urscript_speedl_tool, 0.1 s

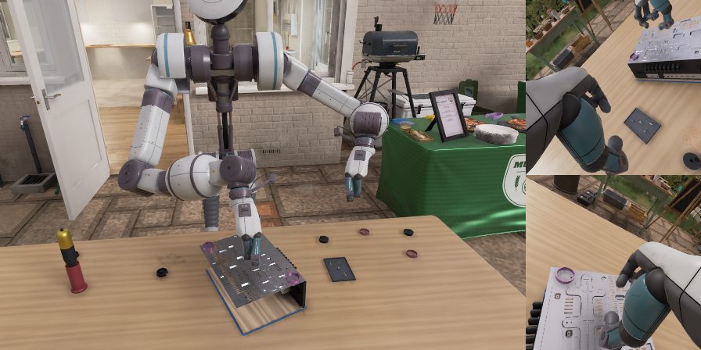R -27 619 791, 10 99 -2, 4 -2 -100, 29, tips 24 24 133, 24 93 135, 8 55 93. L 290 547 1010, 0 100 0, 30 0 95, 28, tips 24 -24 133, 25 -92 135, 9 -55 93. Base. Camera 782, 0 42 91, 100 1 0

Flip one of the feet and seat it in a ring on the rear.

speedl(in_tool([-0.199, -0.081, -0.029, -0.01, -0.10, -0.22]), a=5) # right
rq_move(191) # right
set_thumb([0.000, 0.000, 0.000]) # right
set_index([0.000, 0.000, 0.000]) # right
set_middle([0.000, 0.000, 0.000]) # right
speedl(in_tool([0.000, 0.000, 0.000, 0.00, 0.00, 0.00]), a=5) # left
rq_move(193) # left
set_thumb([0.000, 0.000, 0.000]) # left
set_index([0.000, 0.000, 0.000]) # left
set_middle([0.000, 0.000, 0.000]) # left
set_base([0.000, 0.000, 0.00])
